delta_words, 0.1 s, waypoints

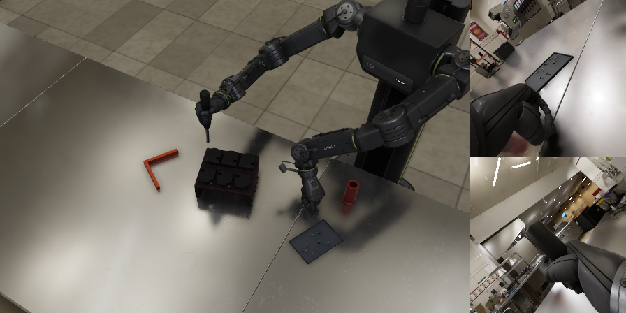R -89 1022 1007, 9 -7 -99, -99 -13 -8, 0, tips 30 53 87, 16 30 60, 5 28 59, -7 25 56, -18 24 54. L 238 1326 900, -7 100 -3, -43 0 90, 0, tips 15 -33 90, 16 -44 91, 6 -37 57, -8 -34 51, -18 -34 46. Base. Camera 1326, 0 76 65, 100 0 0

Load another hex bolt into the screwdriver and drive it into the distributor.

R up 1 tipaway 0t499502499i502508487m499509489r498512488l500510483 L right 0t500502500i500497500m500500499r500500500l500500500 B500501499
